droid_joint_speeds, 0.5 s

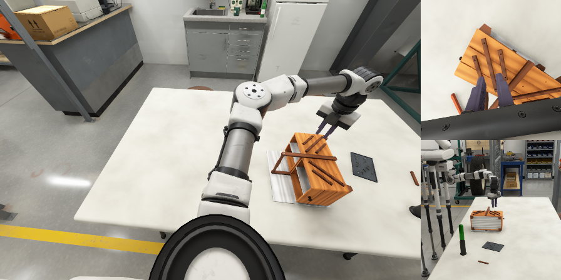R joints 4 100 93 70 80 90 -27, 724 -398 223, 0 0 -100, -72 -69 0, 19. Torso joints 658. Base. Head 5 49. Camera 247 7 686, 65 6 -76, 9 -100 0

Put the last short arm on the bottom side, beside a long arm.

[0.00, 0.00, 0.00, 0.00, 0.00, 0.00, 0.00, 0.83, 0.000, 0.000, -0.008, 0.000, 0.00, 0.00]
